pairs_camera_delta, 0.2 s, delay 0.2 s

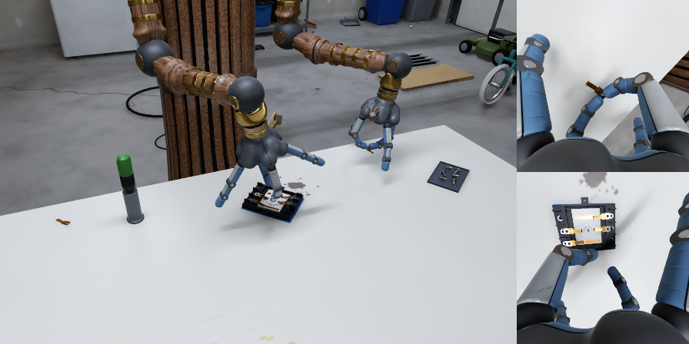R 37 40 1090, 23 76 61, 31 54 -78, 33, tips 0 -26 179, 146 0 158, 0 27 179, -146 0 158. L 361 -77 1356, -20 85 48, -95 -5 -31, 8, tips 0 14 161, 120 0 174, 0 -13 161, -120 0 174. Base. Camera 745, 1 -83 -56

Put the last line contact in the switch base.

R: position x=+28 y=-20 z=-20 rotation rx=-6.2 ry=-17.8 rz=-29.5 grip=+1 thumb thumb_x=+0 thumb_y=+1 thumb_z=+0 index index_x=+0 index_y=+0 index_z=+0 middle middle_x=+0 middle_y=+0 middle_z=+0 ring ring_x=+0 ring_y=+0 ring_z=+0 | L: position x=-46 y=+11 z=-62 rotation rx=-13.5 ry=+23.7 rz=+23.2 grip=-8 thumb thumb_x=+0 thumb_y=-2 thumb_z=-1 index index_x=+0 index_y=+0 index_z=+0 middle middle_x=+0 middle_y=+3 middle_z=-2 ring ring_x=+0 ring_y=+0 ring_z=+0 | base forward=+0 left=+0 turn_left=+0.0
